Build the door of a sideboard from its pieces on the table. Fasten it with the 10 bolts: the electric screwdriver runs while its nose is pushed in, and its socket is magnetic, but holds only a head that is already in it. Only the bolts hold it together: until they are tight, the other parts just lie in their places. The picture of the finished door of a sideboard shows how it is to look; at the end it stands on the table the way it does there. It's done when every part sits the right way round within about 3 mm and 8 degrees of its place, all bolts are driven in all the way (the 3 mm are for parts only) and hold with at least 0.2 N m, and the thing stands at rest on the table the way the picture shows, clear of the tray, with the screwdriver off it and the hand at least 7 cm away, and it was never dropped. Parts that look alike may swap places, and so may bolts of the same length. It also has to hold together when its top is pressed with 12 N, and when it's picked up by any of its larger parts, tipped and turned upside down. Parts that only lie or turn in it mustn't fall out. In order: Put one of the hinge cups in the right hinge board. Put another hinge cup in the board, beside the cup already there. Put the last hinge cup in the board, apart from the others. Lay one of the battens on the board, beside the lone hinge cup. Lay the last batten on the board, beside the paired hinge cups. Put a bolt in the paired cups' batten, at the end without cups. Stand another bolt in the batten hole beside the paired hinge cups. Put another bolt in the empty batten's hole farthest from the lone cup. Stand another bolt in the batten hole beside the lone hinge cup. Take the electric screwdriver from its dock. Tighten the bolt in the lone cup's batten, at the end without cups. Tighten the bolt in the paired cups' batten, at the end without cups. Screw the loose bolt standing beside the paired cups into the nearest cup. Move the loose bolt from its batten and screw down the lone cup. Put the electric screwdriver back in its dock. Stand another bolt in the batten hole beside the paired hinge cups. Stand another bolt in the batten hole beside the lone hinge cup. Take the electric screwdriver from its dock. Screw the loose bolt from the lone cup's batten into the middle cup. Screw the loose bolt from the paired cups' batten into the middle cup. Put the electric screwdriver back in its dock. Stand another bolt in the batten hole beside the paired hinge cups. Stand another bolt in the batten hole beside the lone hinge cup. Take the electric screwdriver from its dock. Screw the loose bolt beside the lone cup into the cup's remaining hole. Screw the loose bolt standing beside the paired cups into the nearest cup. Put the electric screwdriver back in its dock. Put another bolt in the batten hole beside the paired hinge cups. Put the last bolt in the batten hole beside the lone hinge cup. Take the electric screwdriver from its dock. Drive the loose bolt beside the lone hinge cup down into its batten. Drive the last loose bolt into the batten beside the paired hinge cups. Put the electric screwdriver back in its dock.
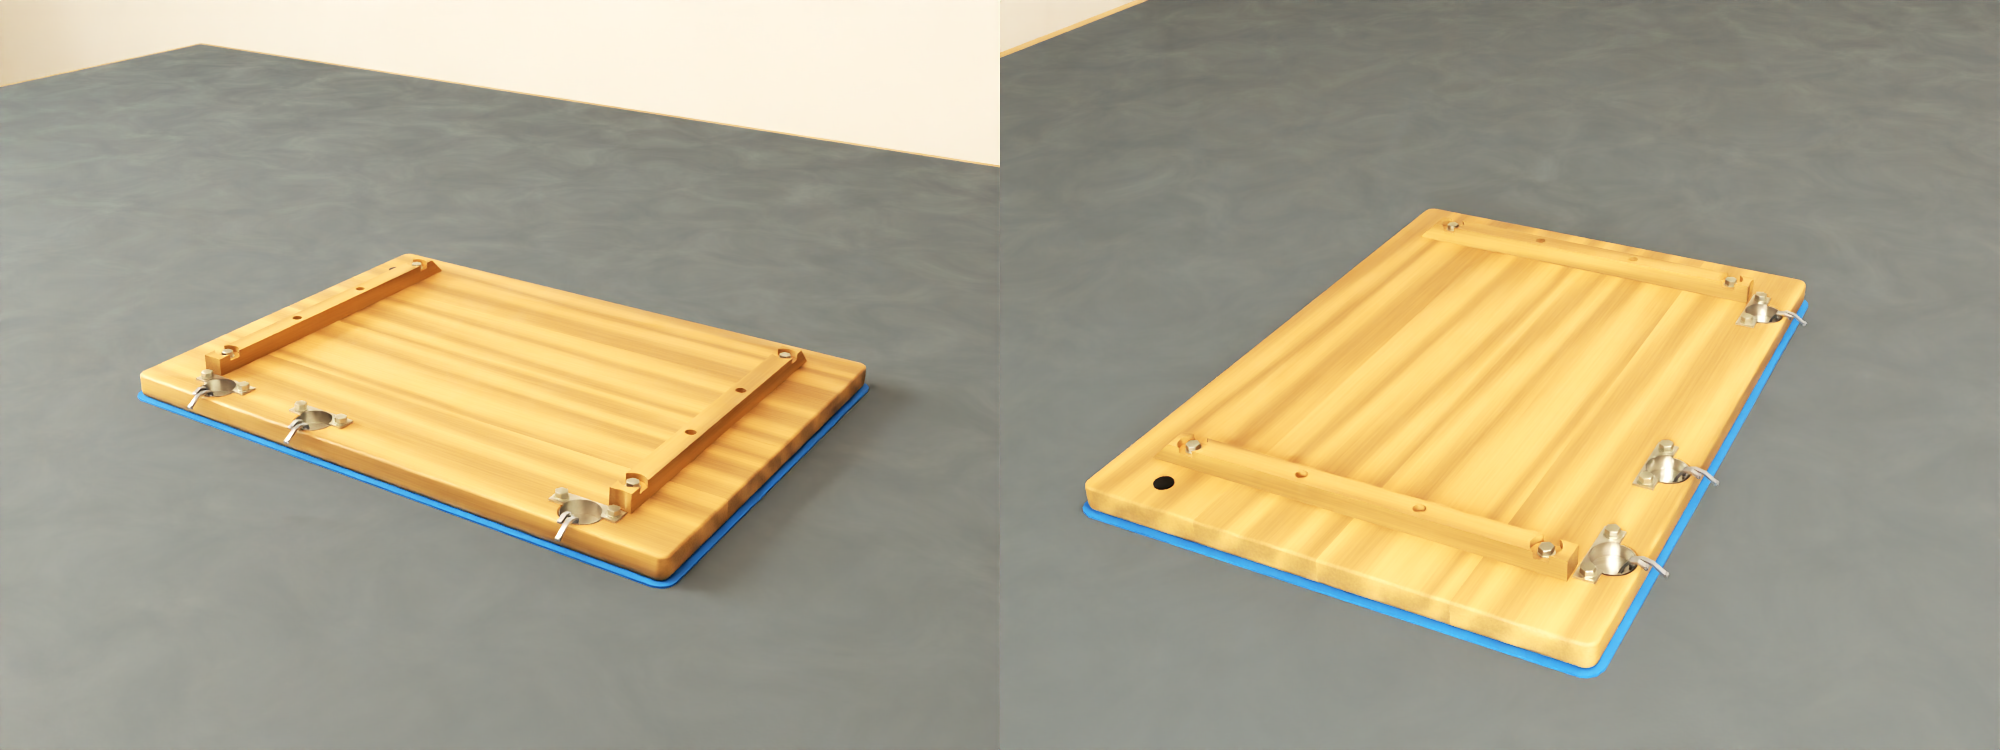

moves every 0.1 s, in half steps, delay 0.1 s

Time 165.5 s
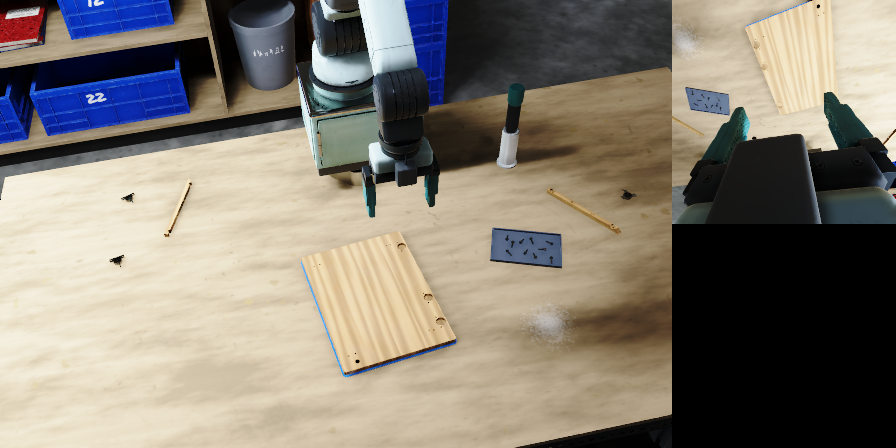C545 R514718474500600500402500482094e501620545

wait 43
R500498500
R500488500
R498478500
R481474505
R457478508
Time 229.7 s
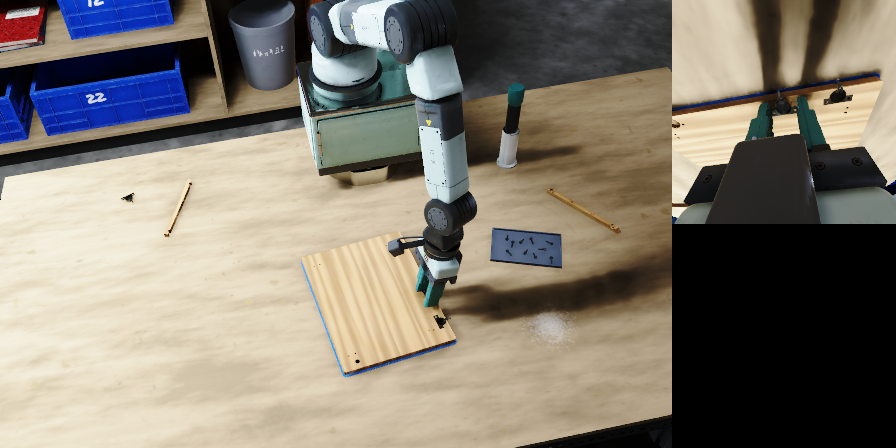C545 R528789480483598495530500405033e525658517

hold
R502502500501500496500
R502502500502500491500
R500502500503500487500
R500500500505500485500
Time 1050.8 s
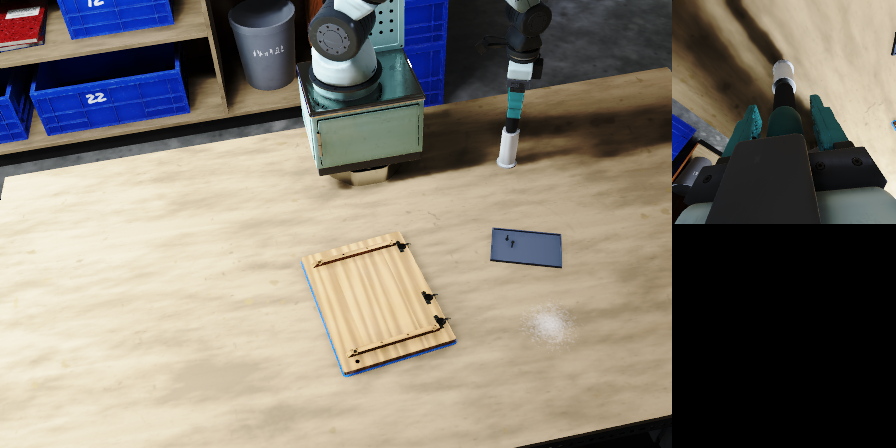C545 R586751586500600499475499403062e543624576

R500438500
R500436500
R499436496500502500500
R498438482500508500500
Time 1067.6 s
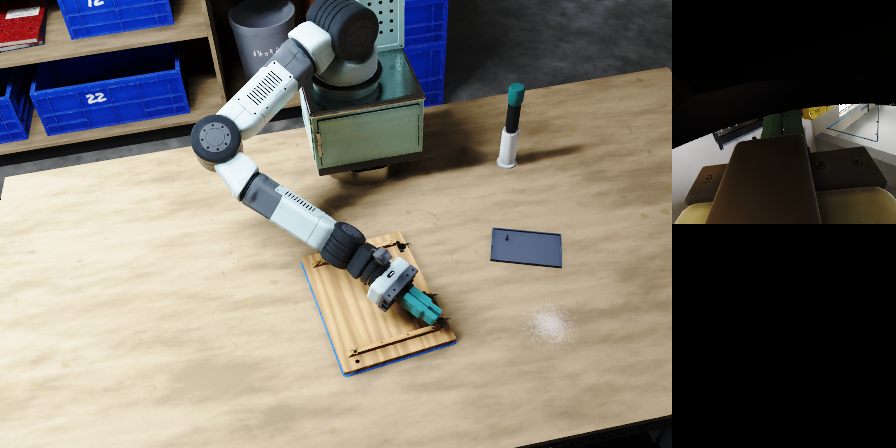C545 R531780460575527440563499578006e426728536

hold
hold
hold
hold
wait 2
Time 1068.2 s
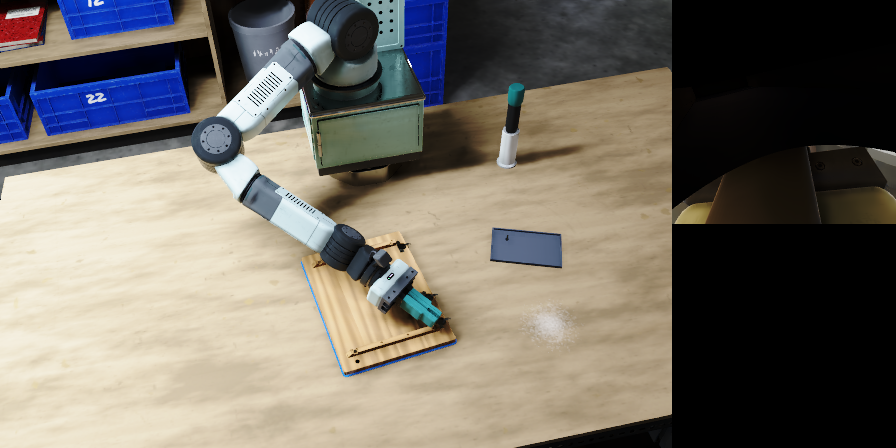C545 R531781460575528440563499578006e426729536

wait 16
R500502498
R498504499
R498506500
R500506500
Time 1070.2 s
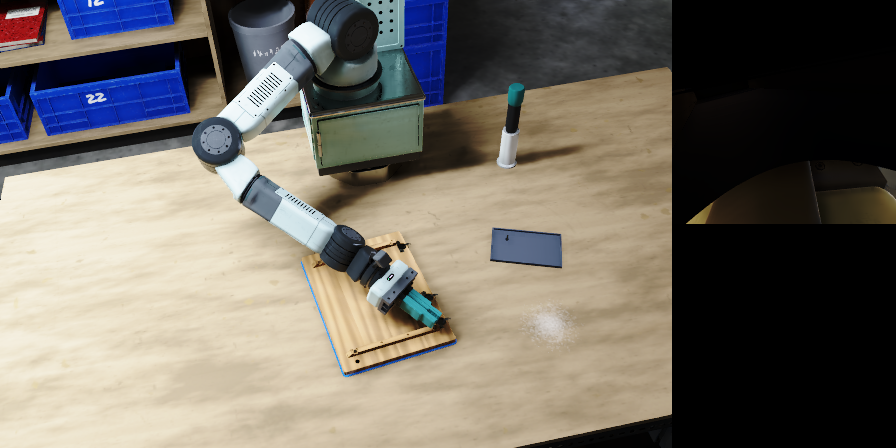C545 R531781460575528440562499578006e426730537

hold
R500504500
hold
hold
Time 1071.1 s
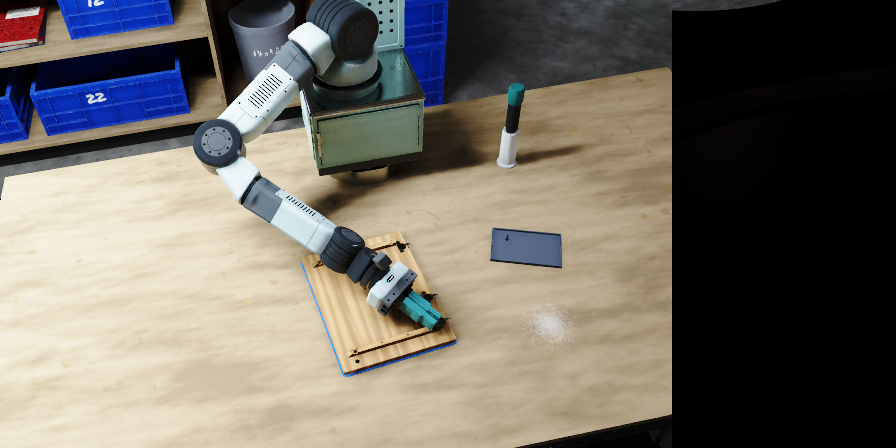C545 R531783460575528440563500578006e426731537

R500504500
hold
R500502500
R500502500
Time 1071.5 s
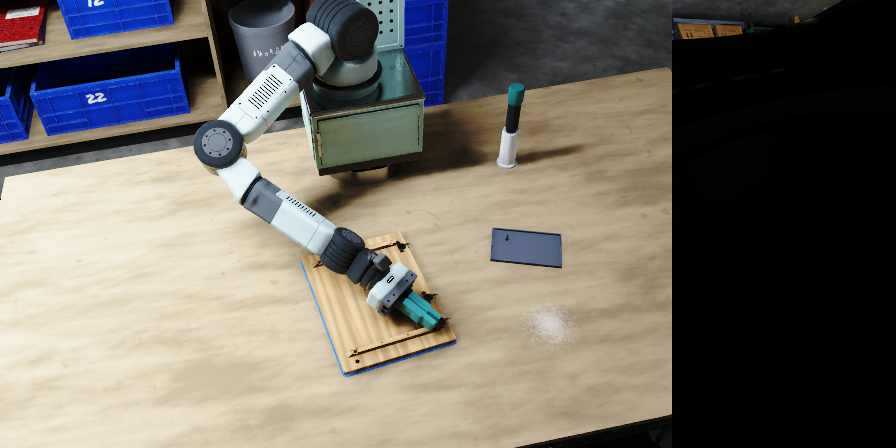C545 R531783460575528440563500578006e426732538

hold
R500502500
R500504500
hold
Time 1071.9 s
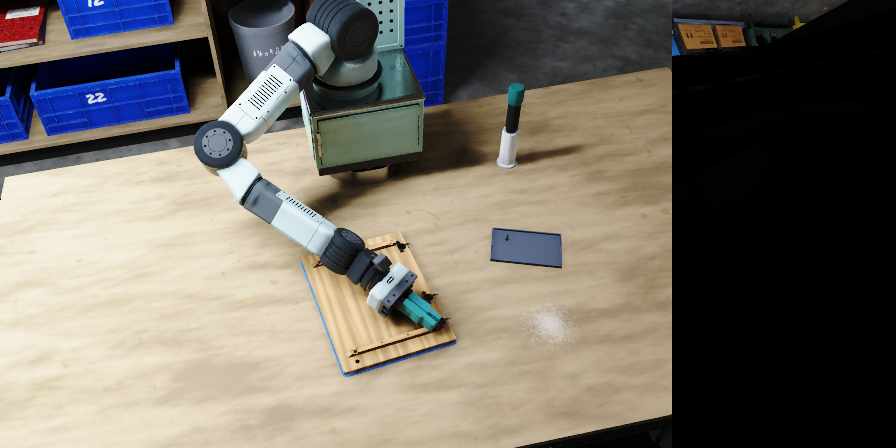C545 R531784460575528440563499578006e426733538

hold
R500504500
hold
hold
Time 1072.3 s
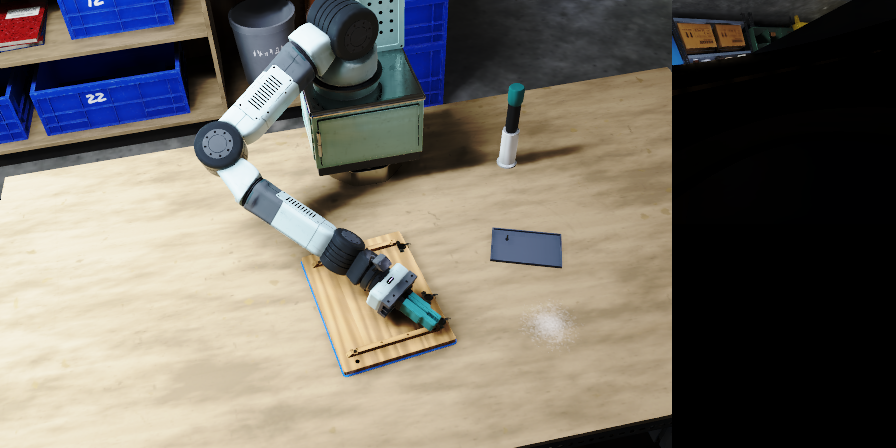C545 R531784460575527440563500578006e426734539

hold
hold
hold
hold
Re503556538
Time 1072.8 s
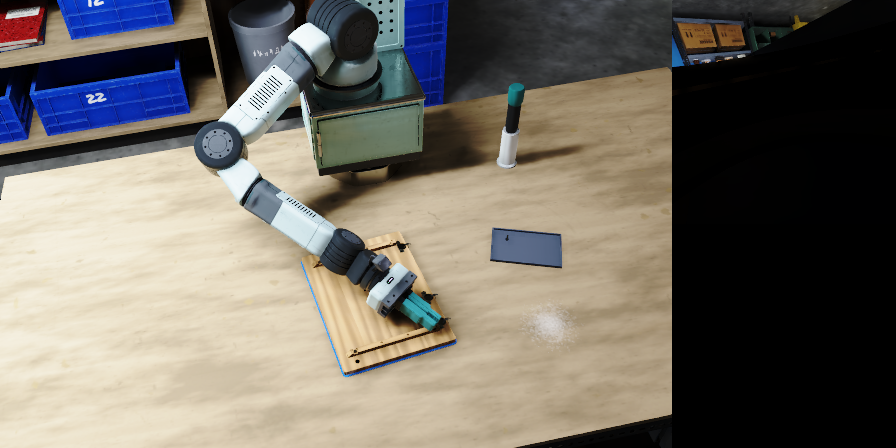C545 R531784460575527440563499578006e426734539

hold
R500502500
R502498500
R502496500
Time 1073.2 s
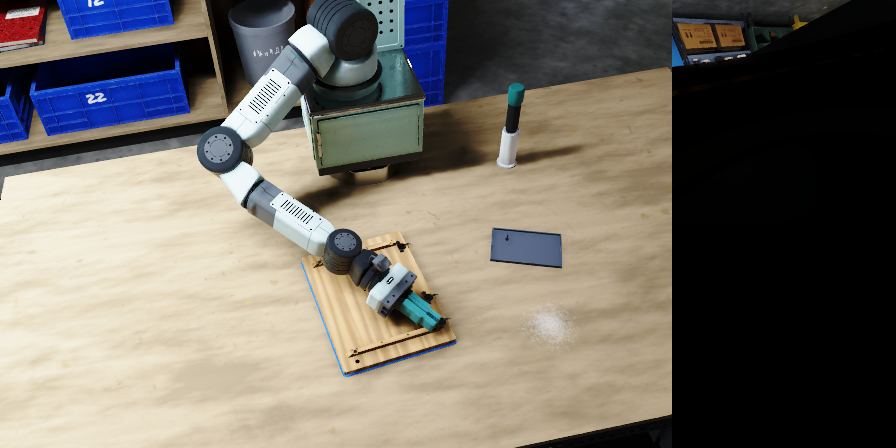C545 R531784460575527440562499578006e427741544

hold
R500500500500500500514
R500500500500500500512
hold
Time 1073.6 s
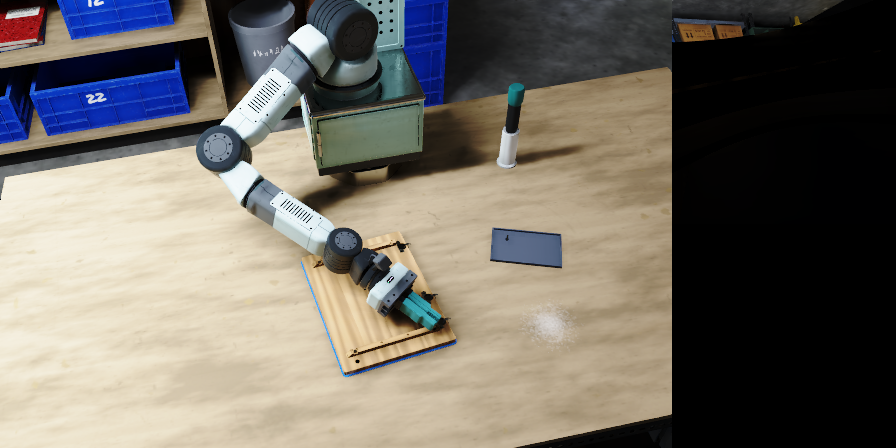C545 R531783460575528440563500578006e426740543

hold
hold
hold
hold
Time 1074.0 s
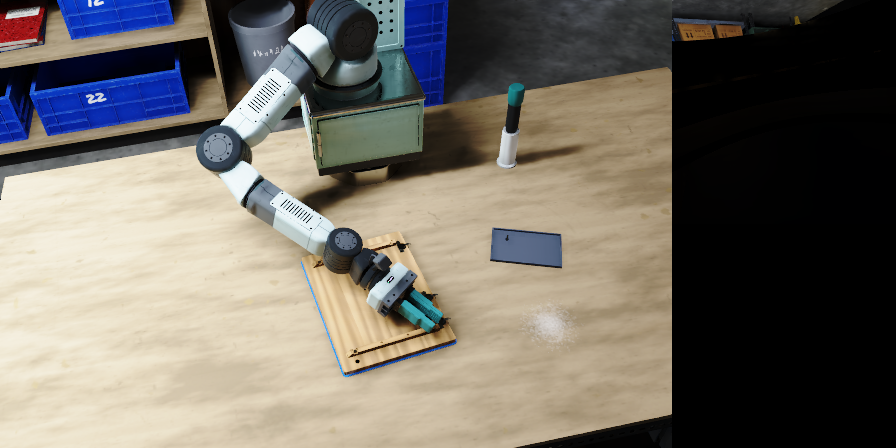C545 R531783460575528440563500578018e426740543

hold
hold
hold
hold
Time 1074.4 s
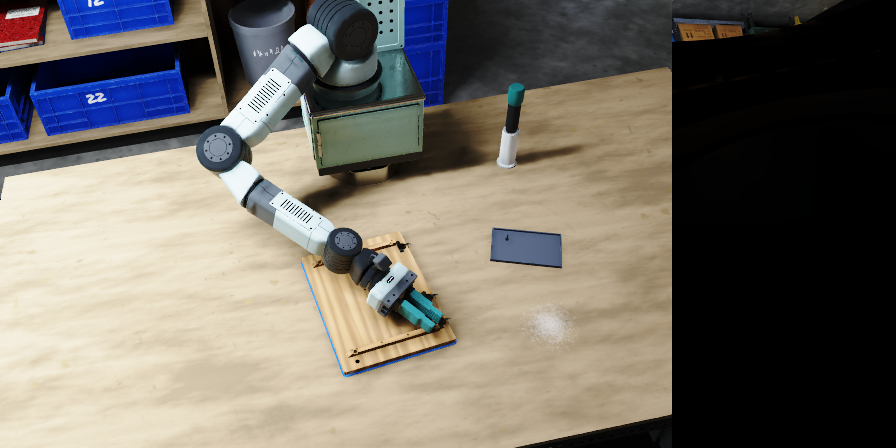C545 R531783460575528440563500578018e426740543

hold
hold
hold
hold
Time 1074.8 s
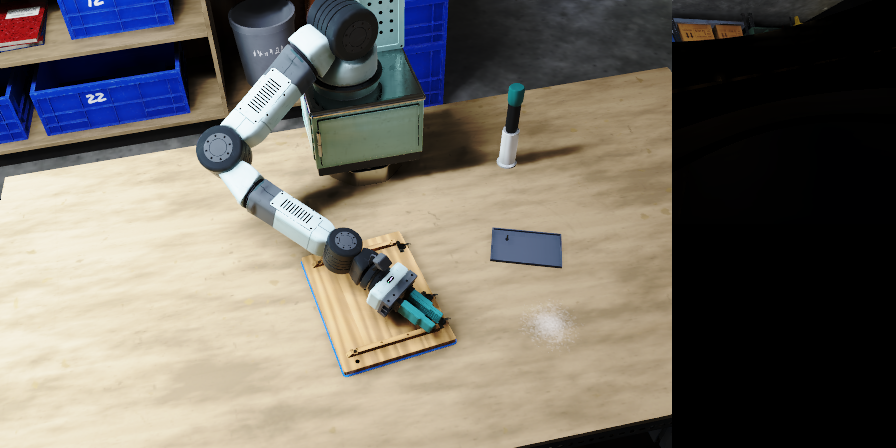C545 R531783460575528440563500578018e426740543

hold
hold
hold
hold
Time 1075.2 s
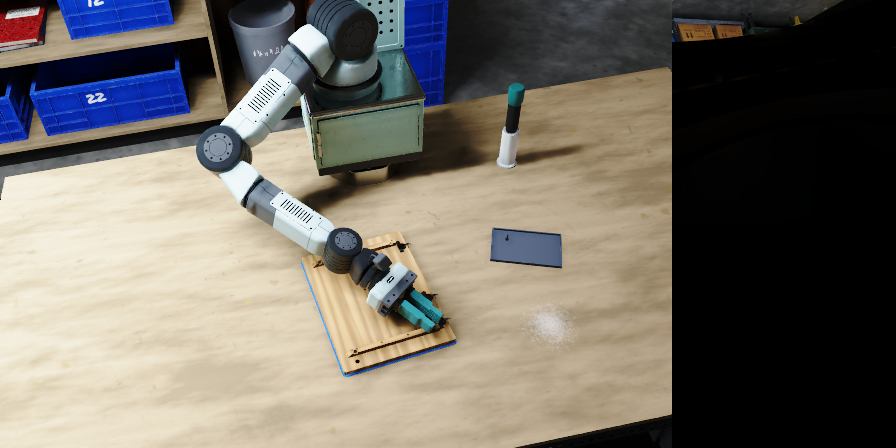C545 R531783460575528440563500578018e426740543

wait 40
R500494502
R497484505
R497472513502500501500
R504464524506500507500
R516462535506496517500
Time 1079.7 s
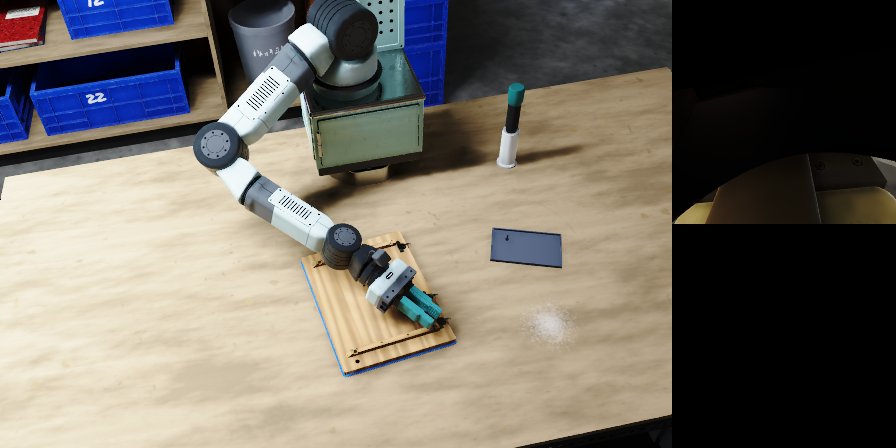C545 R530780461575528440563499578018e425736542

R529470545504490534500
R531482544494482546493
R528490539483476549500
R526494533477470551500
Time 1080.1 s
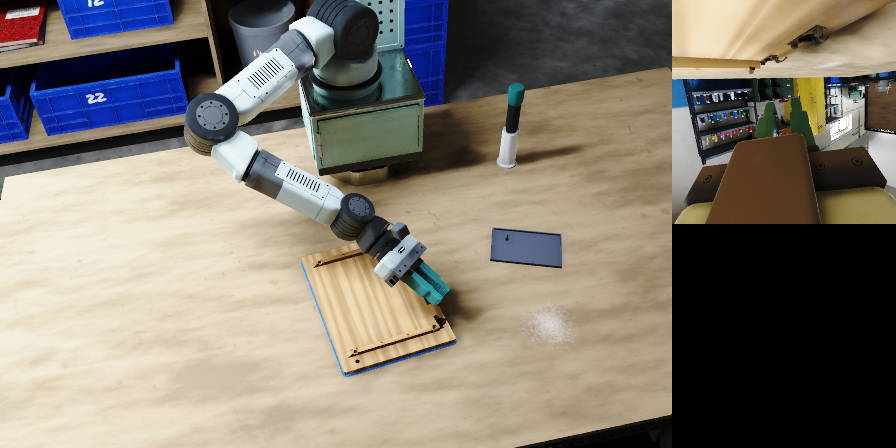C545 R535774469571545445556511582018e428706527

R526498531475468549500
R526496531474464547500
R524498533474462545500
R521498530475462543500
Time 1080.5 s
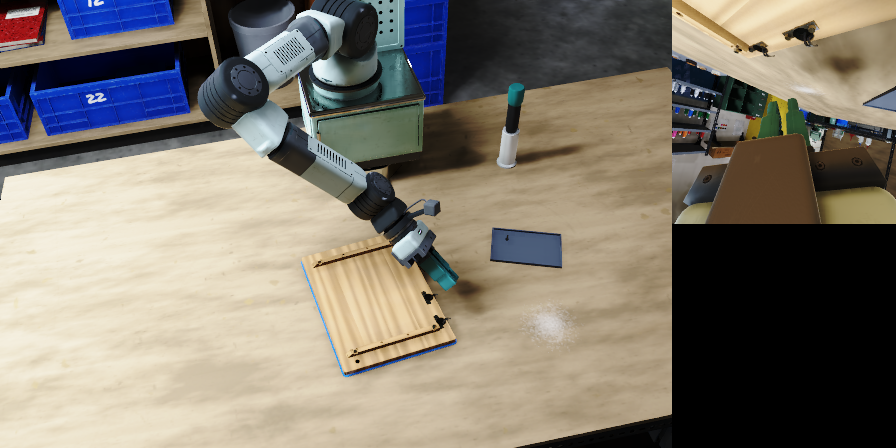C545 R540773476564560452526542587011e445681515

R522500532475460543500
R519502530477458542500
R518504533479456542500
R518504531479454540500
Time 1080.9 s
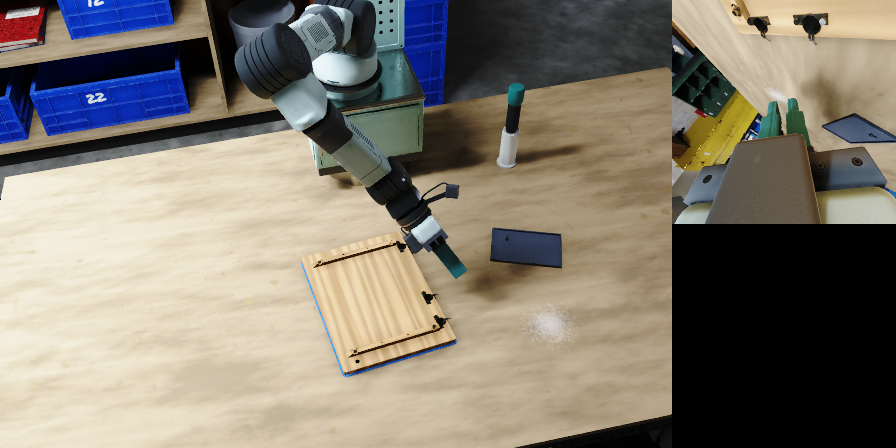C545 R545773483557570457486560579011e466664511

R519504530480452538500
R517504529480450538500
R517502529480450536500
R515504529482450535500
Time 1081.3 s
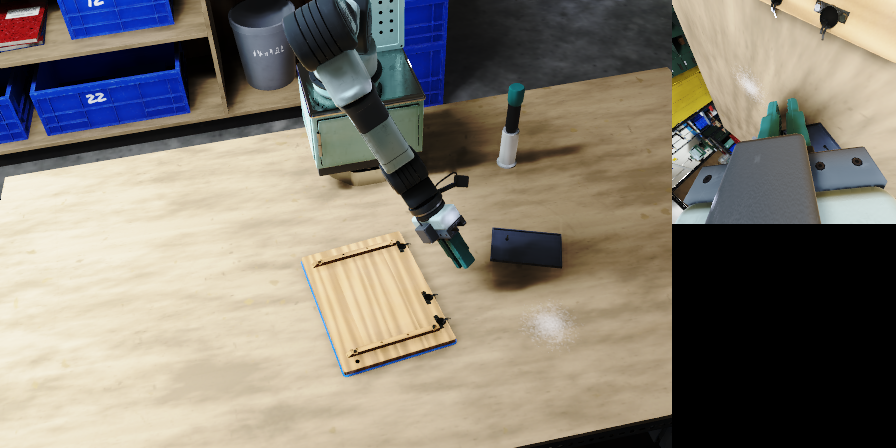C545 R548774489550579465444560557011e486653513

R515504529485450532500
R515504527485448532500
R513504528485446530500
R512502526486446530500
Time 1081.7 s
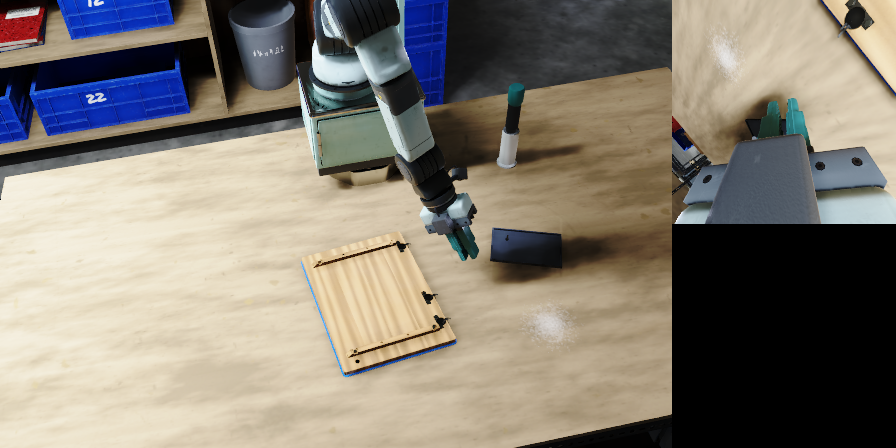C545 R552775495542586472415548523011e504646518

R512502524488444527500
R516502523488442527500
R515504521489444525500
R517502521491442525500
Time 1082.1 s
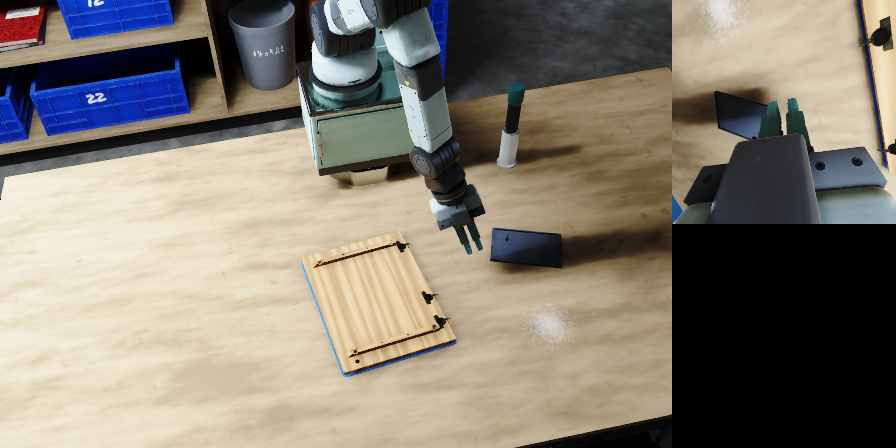C545 R555775501533592480407528476011e519642525

R513502520493440522500
R513502520492442520500
R515504519492440520500
R515504519494440520500
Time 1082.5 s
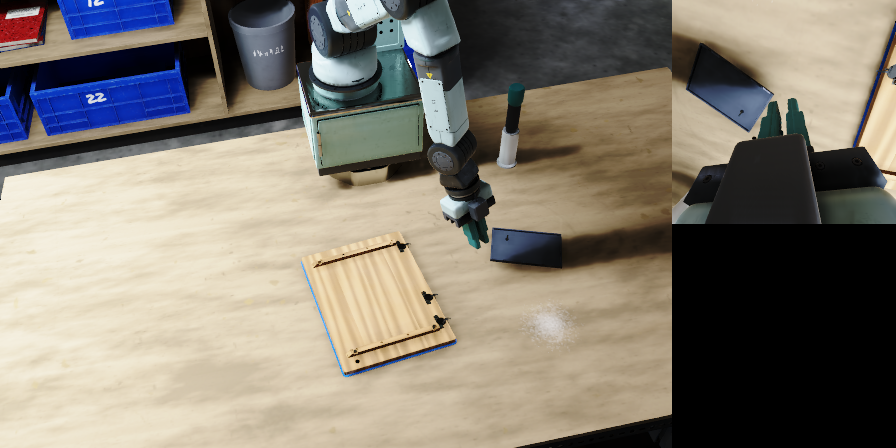C545 R557776504526596486420513442011e523642528

R515502519496440517500
R515502519497440515500
R517504519497438515500
R518504516499438515500
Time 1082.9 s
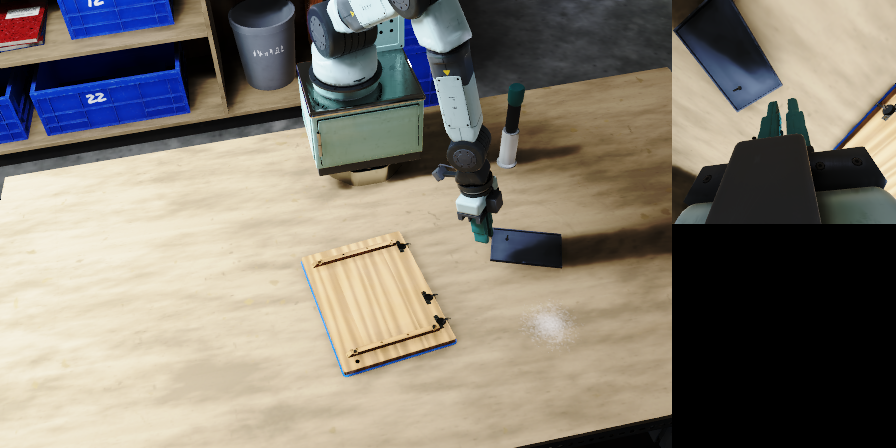C545 R560776509518598493452502412011e526642528

R518504516501438512500e477520473
R516504515500438510500
R518504516500438510500
R519504518502436508500
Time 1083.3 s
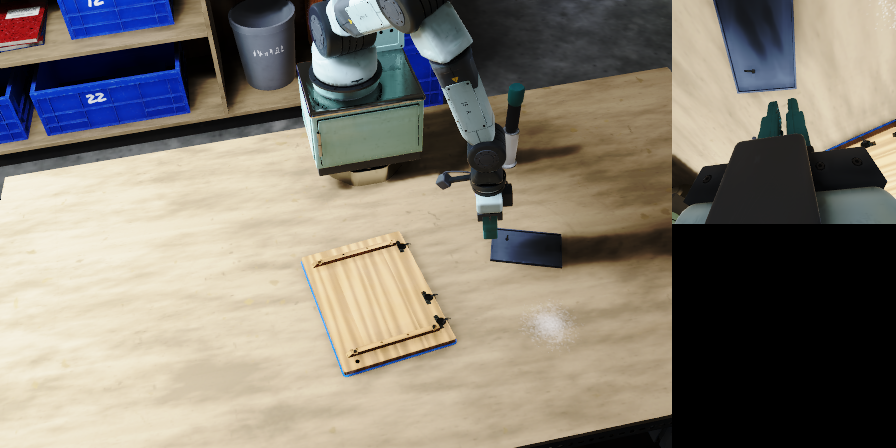C545 R564777512511599499496499400011e522646524

R521506518504436507500
R521508518503438505500
R525508517503438503500
R525508517502438501500
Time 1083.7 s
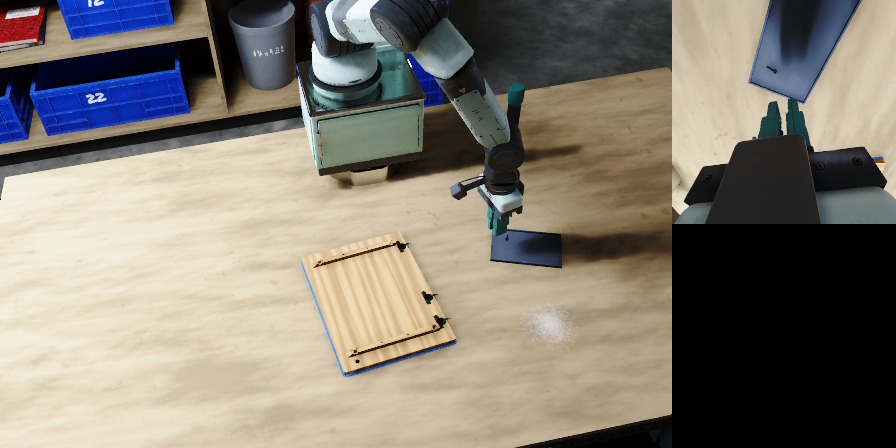C545 R568778516504600504542502409011e520652519

R525508519500436500500
R523510521499438496500
R523510521499440496500e504526489
R521510520499444496500
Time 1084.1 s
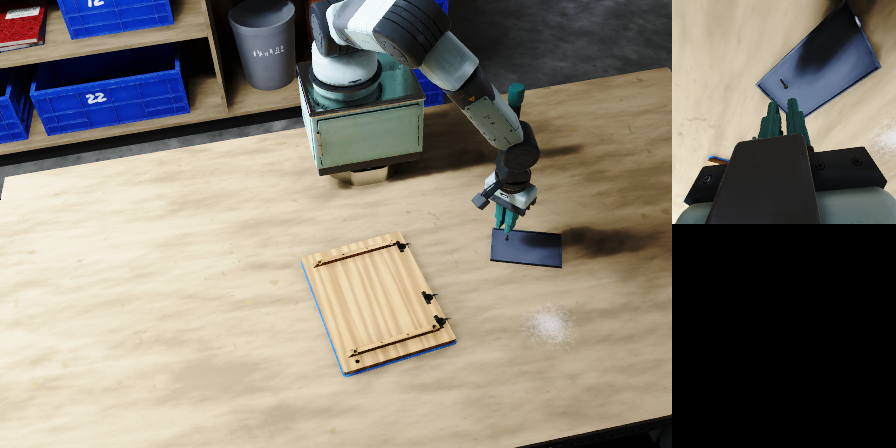C545 R573780519502600507578503437011e521657516

R521510518499452496500
R521514518499464496500
R519520520500484498500
R516522517
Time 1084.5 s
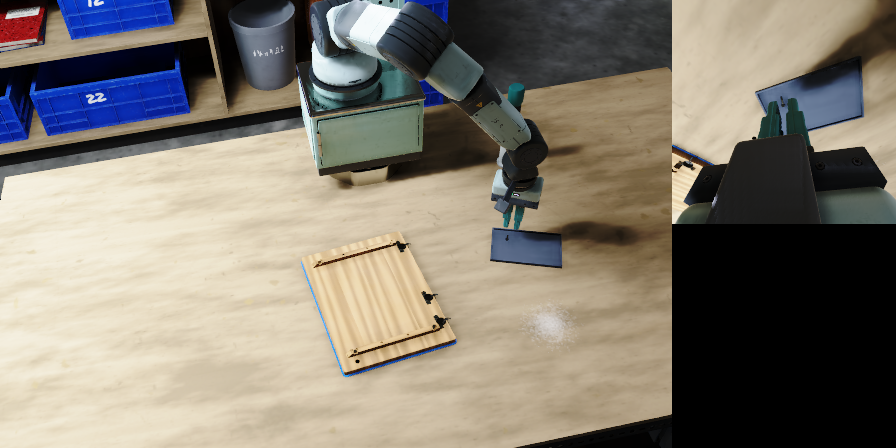C545 R578782523502600507595500468011e523662514

R508518508500500500500
R505512503
hold
hold
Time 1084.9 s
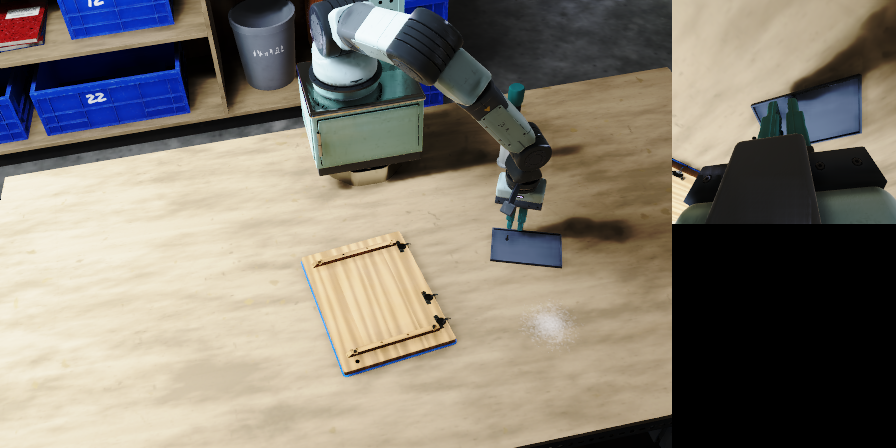C545 R580786525502600507595500470011e527665515

hold
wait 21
R494500493
R488502482
R481510472500498500500
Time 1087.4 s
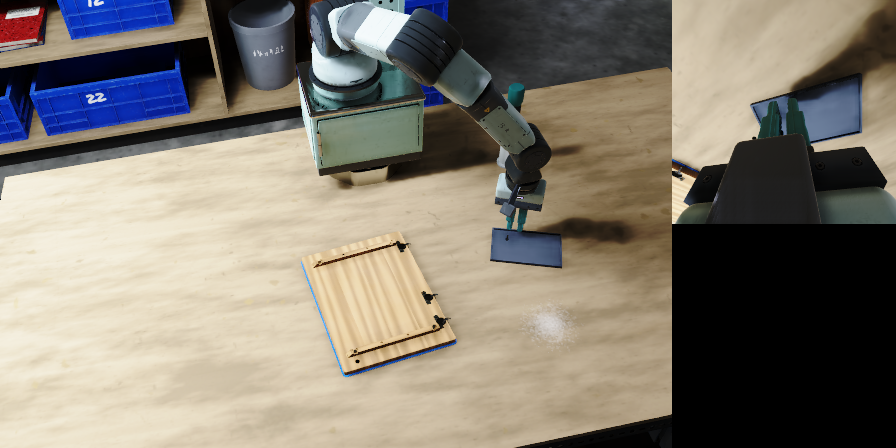C545 R579786524502600507595500470011e526665514

R478518466
R479524472
R485524481
R494518491500498500500
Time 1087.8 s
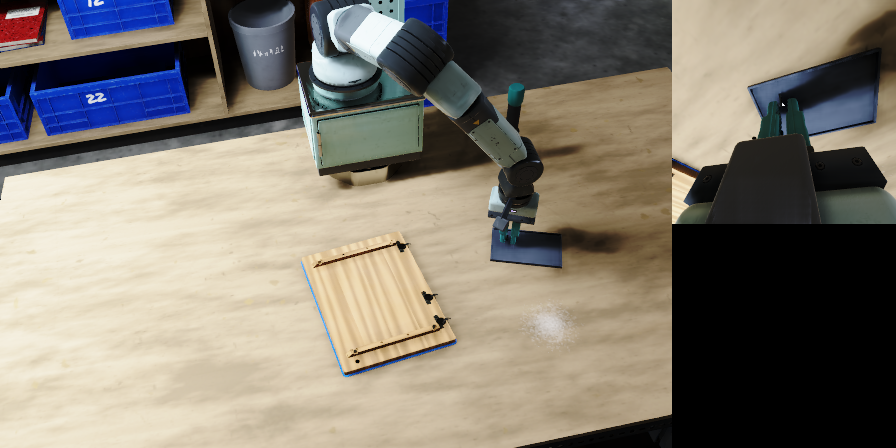C545 R575790519502600507596500470011e523668512

R497510497
hold
R500502500500500500489
hold
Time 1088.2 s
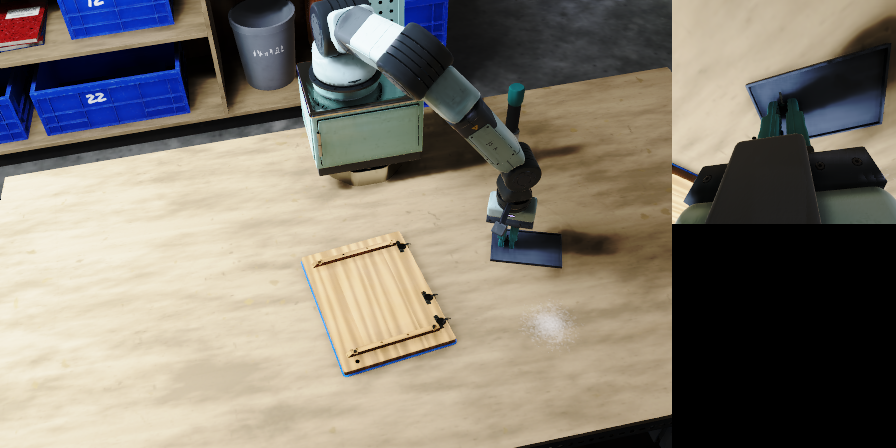C545 R575792518502600507596500471011e522670511

hold
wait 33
R500492500
R500480500
R491462498500502500500
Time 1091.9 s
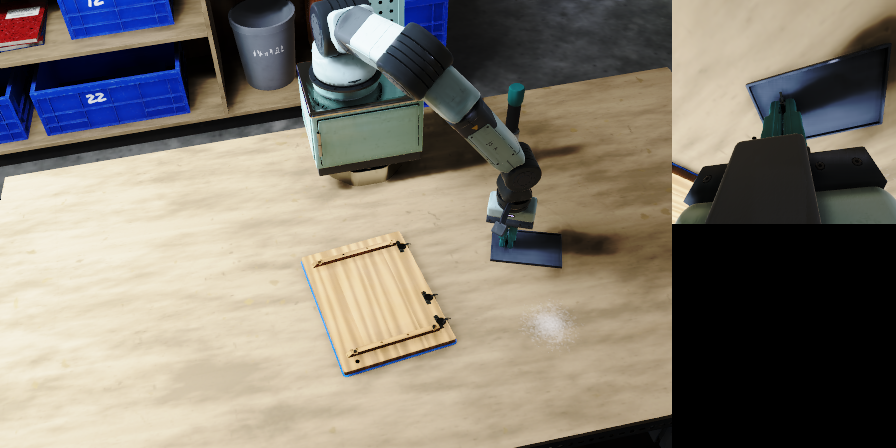C545 R575791518502600507596500471006e522669511

R477452497500506500500
R448450498492514510500
R423454497480522521500e505422540
R409460497468526530500
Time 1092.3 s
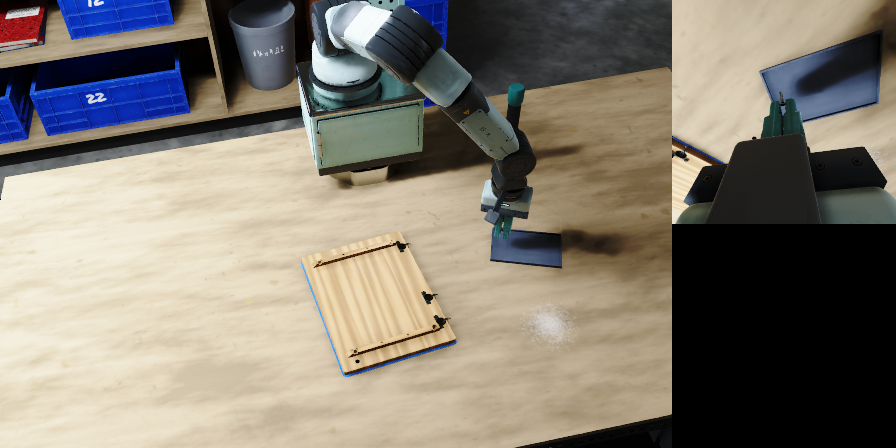C545 R569782517500600505594501467006e518660514

R405468498459528536500
R409474499454526540500
R411478498449524539500e577484558
R413486498447522537500
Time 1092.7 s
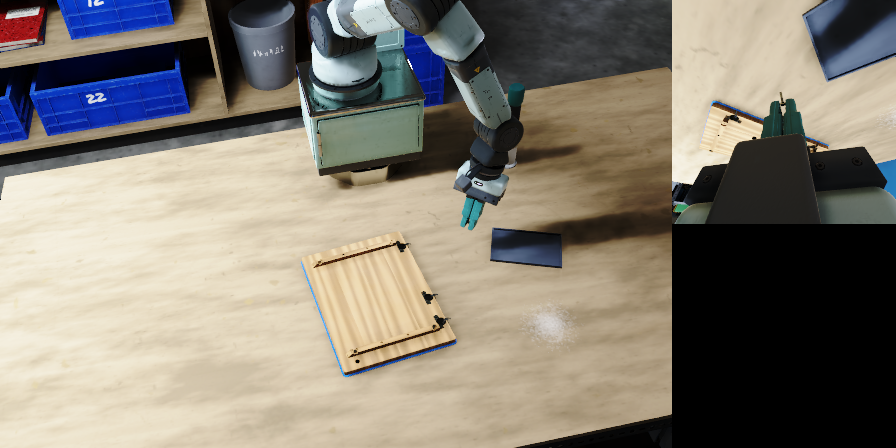C545 R550775517476595480584511448006e529646527

R413492498447520537500
R418494501447516535500
R420498502445514536500
R422504502447510535500
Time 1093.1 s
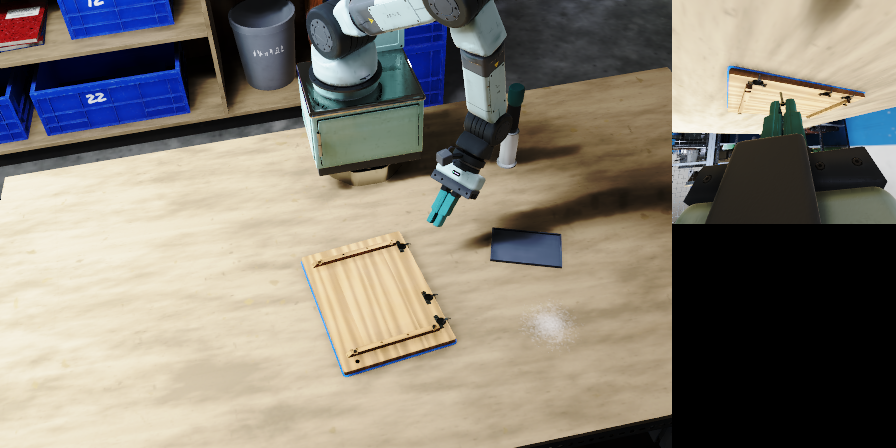C545 R532773517449573454573508432006e545651535

R426510501451506534500
R434516501458502532500
R447522502468500528500
R459528501482500519500
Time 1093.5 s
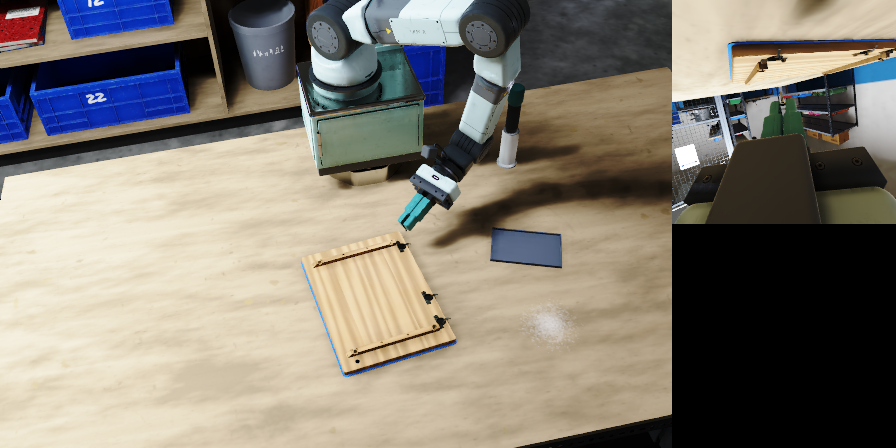C545 R517774517433539437569500427006e561672540

R473530500
R485524499
R494516499500500500500
hold
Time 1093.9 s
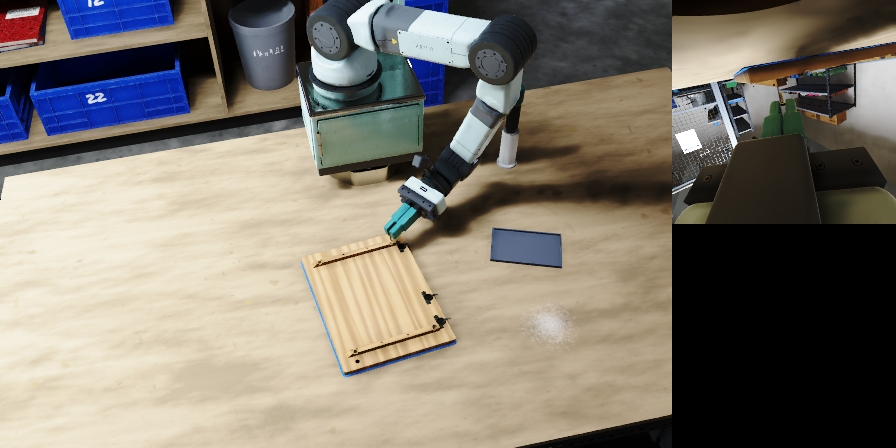C545 R511780517430528434569500427006e565685540

hold
hold
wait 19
R500502500
hold
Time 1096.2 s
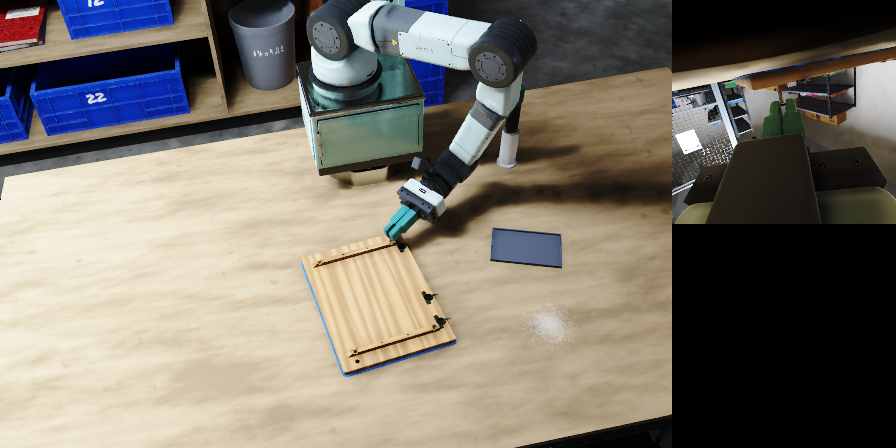C545 R511781517430527434569500427006e565686540

R502502501
R502502501
R500504500
R500504500
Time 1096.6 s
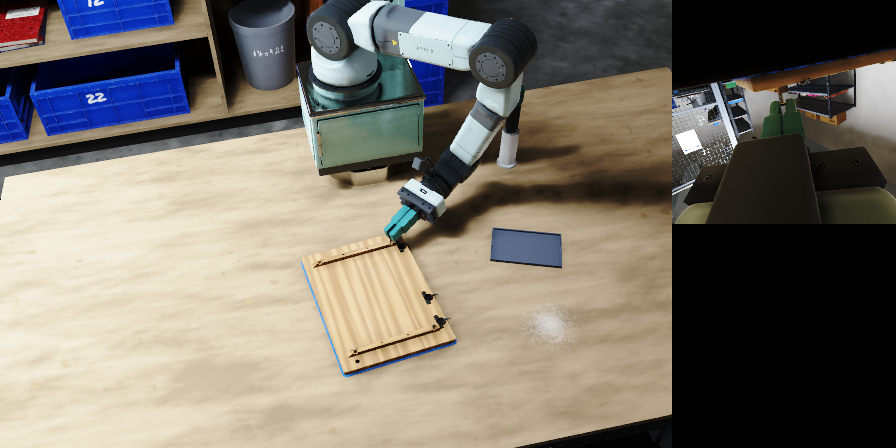C545 R511781517430527434569500427006e566686540

R500504500
hold
R500502500
hold
R500502500
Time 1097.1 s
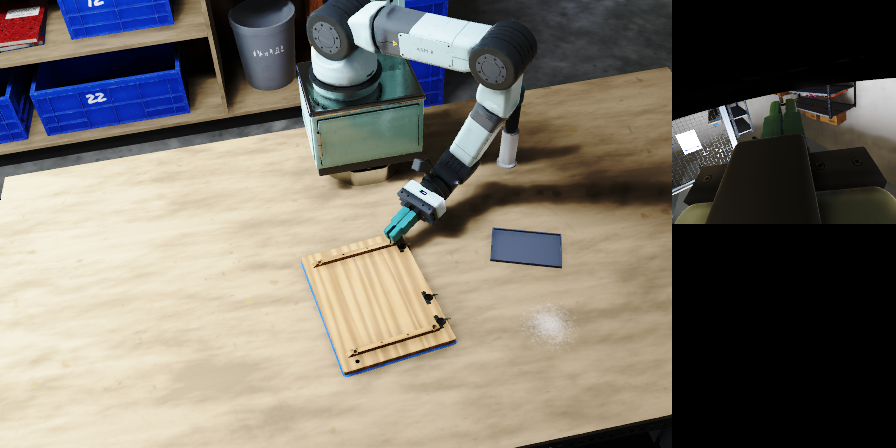C545 R511782517430527434569500427006e566687540

hold
R500502500
R500502500
R500502500
hold
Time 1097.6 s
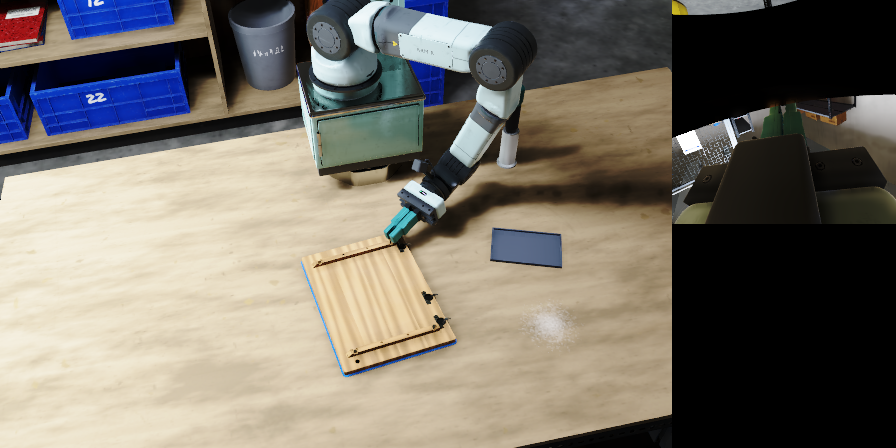C545 R511783517430527434569500427006e566688540

R500502500
hold
R500502500
hold
R500502500
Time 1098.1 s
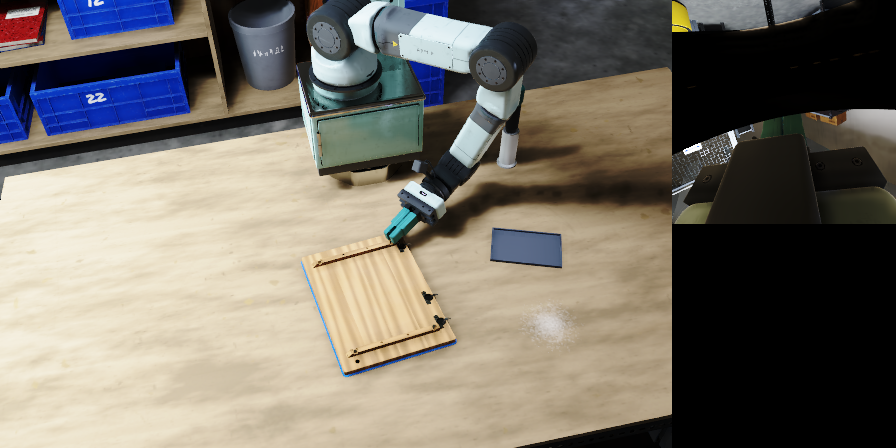C545 R511783517430527434569500427006e566688540

hold
hold
R500502500
hold
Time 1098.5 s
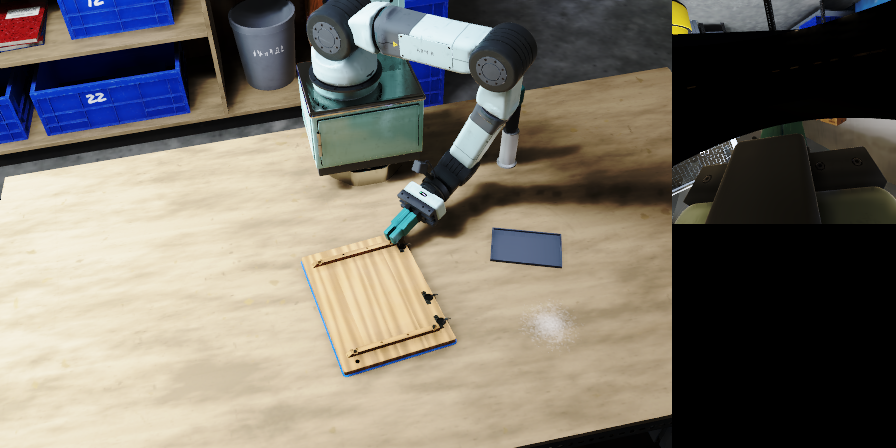C545 R511783517430527434569500427006e566689540

hold
hold
R500502500
hold
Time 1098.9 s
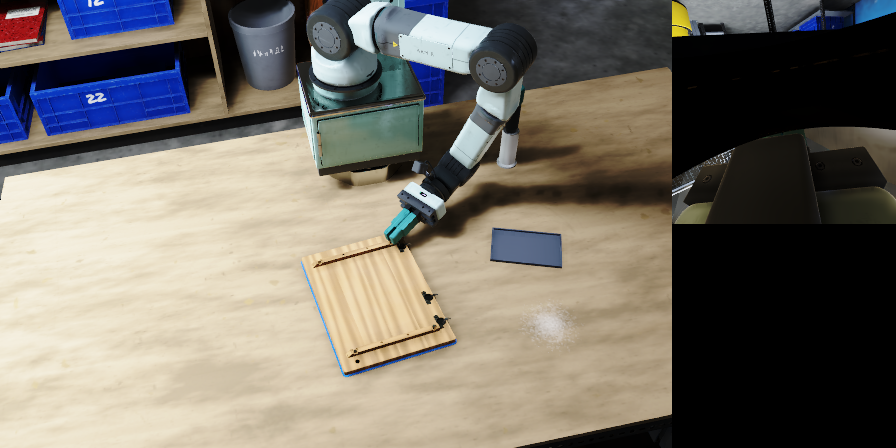C545 R511784517430527434569500427006e566689540

R500500500
hold
Re537498559
hold
hold
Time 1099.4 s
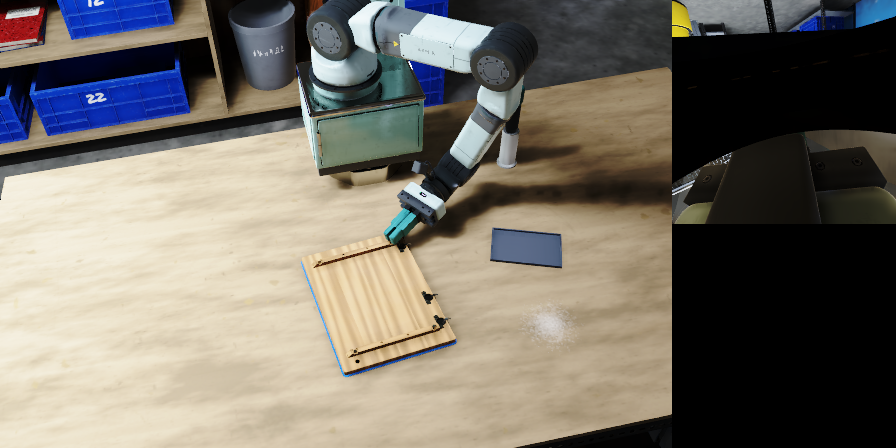C545 R511784517430528434568500427006e569689544

hold
R500498500
hold
R500498500500500500514
